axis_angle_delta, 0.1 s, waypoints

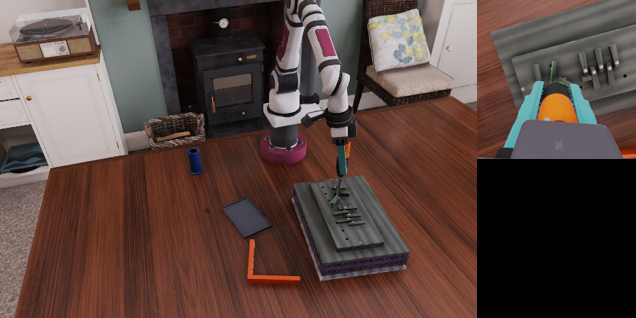R 376 35 954, 8 16 -98, 89 -46 0, 30. Camera 1127 -416 1604, -79 17 -59, 25 97 -5

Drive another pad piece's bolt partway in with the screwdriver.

position: 0.0 0.0 -0.5; rotation: -0.82 0.26 -0.51 0.4; gripper: 0.0
